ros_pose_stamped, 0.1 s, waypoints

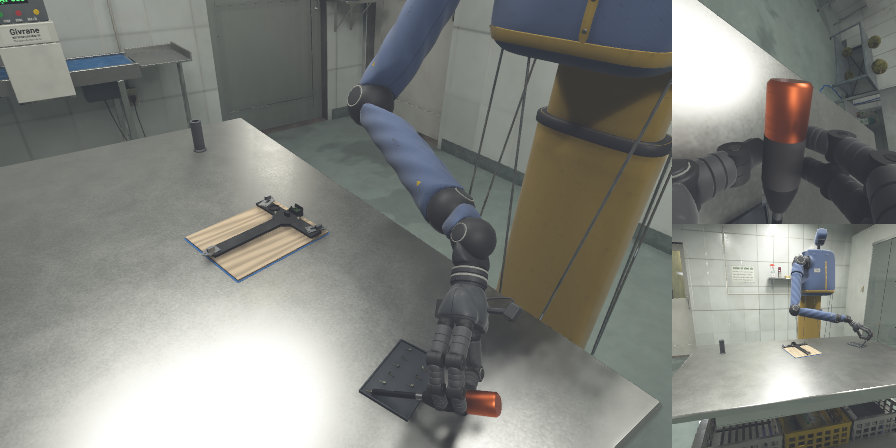R 666 272 75, 62 53 -58, 68 0 73, 27, tips 0 -26 176, 15 23 178, -15 23 178. Base. Camera 1064 524 669, -48 -69 -54, -82 57 0
pose: {position: {x: 0.6657, y: 0.2723, z: 0.0747}, orientation: {x: 0.546, y: 0.701, z: 0.450, w: 0.089}}
gripper: {position: 0.0271}
thumb: {thumb_x: 0.0000, thumb_y: -0.0264, thumb_z: 0.1756}
index: {index_x: 0.0152, index_y: 0.0235, index_z: 0.1776}
middle: {middle_x: -0.0152, middle_y: 0.0230, middle_z: 0.1780}
base: {forward: 0.0000, left: 0.0000, turn_left: 0.000}

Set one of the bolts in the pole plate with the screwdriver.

pose: {position: {x: 0.6687, y: 0.2675, z: 0.0737}, orientation: {x: 0.549, y: 0.700, z: 0.449, w: 0.083}}
gripper: {position: 0.0132}
thumb: {thumb_x: 0.0000, thumb_y: -0.0064, thumb_z: 0.1677}
index: {index_x: 0.0152, index_y: 0.0095, index_z: 0.1734}
middle: {middle_x: -0.0152, middle_y: 0.0068, middle_z: 0.1719}
base: {forward: 0.0000, left: 0.0007, turn_left: 0.000}
